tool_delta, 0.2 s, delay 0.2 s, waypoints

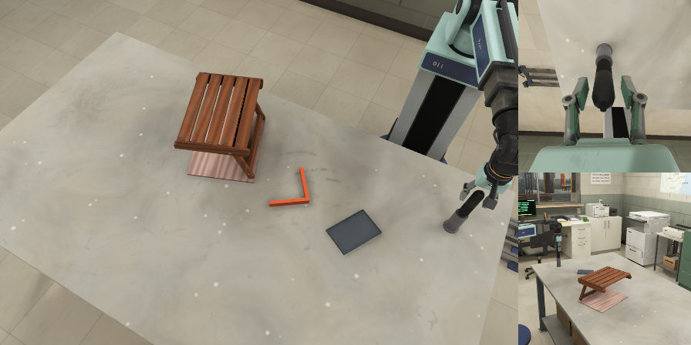R 610 999 576, 0 100 0, -92 0 40, 50. Base. Camera 1177, 0 83 55, 100 0 0

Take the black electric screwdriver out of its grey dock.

R500499518500500500500 B500499500
